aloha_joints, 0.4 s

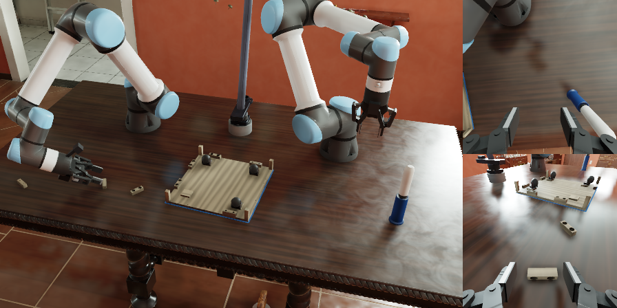R joints -31 31 104 79 63 17, 505 -404 47, -40 77 -50, 89 46 0, 62. L joints -46 -35 124 89 90 -51, 329 504 276, 0 0 -100, 9 100 0, 56. Camera 1724 401 1075, -80 -20 -56, -25 97 1
[-0.803, -0.608, 2.166, 1.559, 1.568, -0.891, 0.65, -0.541, 0.537, 1.821, 1.385, 1.100, 0.300, 0.73]

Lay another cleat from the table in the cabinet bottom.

[-0.803, -0.608, 2.166, 1.559, 1.568, -0.891, 0.65, -0.537, 0.552, 1.824, 1.404, 1.096, 0.303, 0.73]
